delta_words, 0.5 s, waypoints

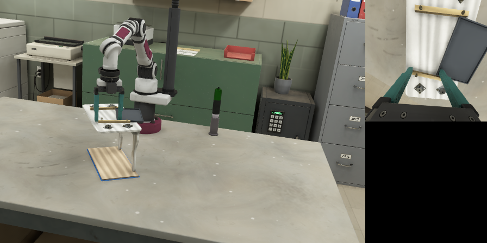R -224 462 1350, 0 100 0, 92 0 39, 72. Camera 669, 3 32 95, 100 -9 0

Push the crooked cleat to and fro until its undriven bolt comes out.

R right 2 up 4 ccw 1 open 8
